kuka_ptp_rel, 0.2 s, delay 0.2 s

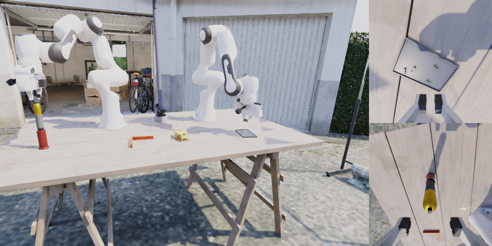R joints 17 -28 -65 140 -31 56 -107, 351 -710 271, 1 -1 -100, -99 16 -1, 60. L joints 43 11 -54 155 32 21 66, 439 469 90, 0 -4 -100, -96 -29 1, 12. Camera 1570 -379 448, -90 33 -28, 34 94 2

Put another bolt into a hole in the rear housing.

R: PTP_REL {A1 0.00, A2 0.01, A3 -0.05, A4 -0.02, A5 0.00, A6 0.00, A7 -0.02}
L: PTP_REL {A1 -4.28, A2 3.64, A3 5.25, A4 -1.85, A5 5.18, A6 -1.34, A7 -1.45}
